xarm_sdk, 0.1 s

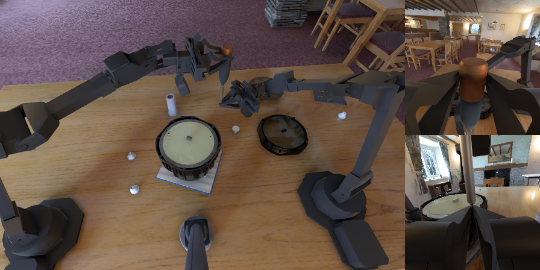R 368 -126 196, -34 94 -4, 94 34 -3, 3. L 366 -123 379, 13 -99 -10, -99 -13 0, 31. Head -6 54. Camera -87 -8 659, 58 -6 -81, -11 -99 0
right.set_servo_cartesian([368.4, -126.0, 196.2, -144.3, -87.3, 74.2])
right.set_gripper_position(33)
left.set_servo_cartesian([366.4, -122.7, 379.0, 179.6, -84.3, -82.2])
left.set_gripper_position(394)
head.move(-6.1, 54.1)

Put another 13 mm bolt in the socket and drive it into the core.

right.set_servo_cartesian([368.1, -126.2, 198.5, -141.3, -87.1, 71.3])
right.set_gripper_position(17)
left.set_gripper_position(330)
